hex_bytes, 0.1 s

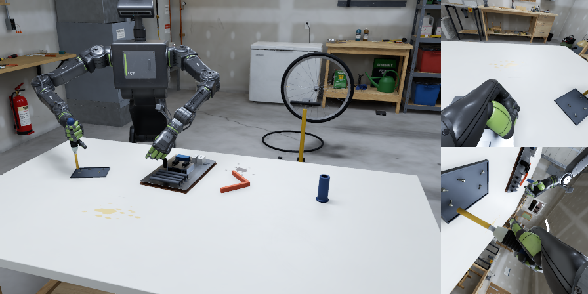R -619 548 1469, -11 26 -96, 99 5 -10, 0, tips 65 97 78, 21 30 72, 5 29 62, -11 28 57, -27 37 70. L -299 618 1490, -62 77 15, 11 -10 99, 0, tips 21 -44 80, 17 -47 124, 6 -44 74, -10 -40 66, -22 -38 60. Base. Camera 1476, 0 36 93, 100 0 0

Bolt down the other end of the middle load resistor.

823808801800800800FEA800800800800800800800800800800800800800800800800800800800800800FFF800800800800800800800800800800800800800800800800800800
